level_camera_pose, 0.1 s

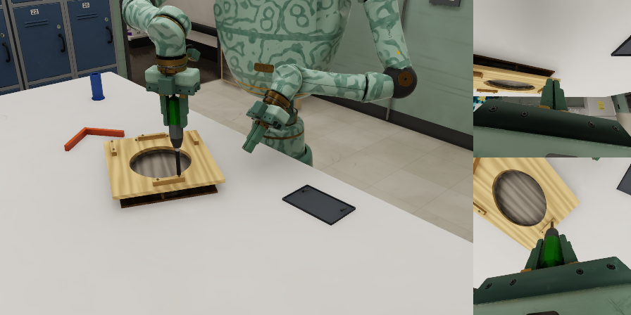R -139 438 1028, 0 100 0, 96 0 -27, 30. L 31 555 1129, -52 72 -47, 54 -16 -83, 2. Base. Camera 1402, 0 46 89, 100 0 0
R465610507500600500596500473030 L508639532448572453554484417002 B500500500

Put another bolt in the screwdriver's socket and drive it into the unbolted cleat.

R465611507500600500596500473016 L507639533447570452553484417000
